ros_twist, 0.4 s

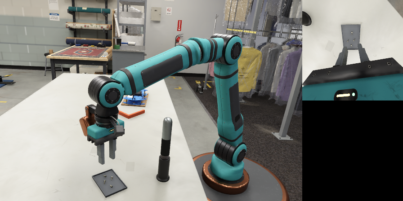R 717 361 104, 0 2 -100, 77 64 2, 32. Base. Camera 688 991 534, -16 -93 -34, -99 15 5

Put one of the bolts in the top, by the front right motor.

twist: {linear: {x: 0.005, y: -0.008, z: -0.041}, angular: {x: 0.06, y: 0.01, z: -0.68}}
gripper: {position: 0.032}
cmd_vel: {linear: {x: 0.000, y: 0.000}, angular: {z: 0.000}}
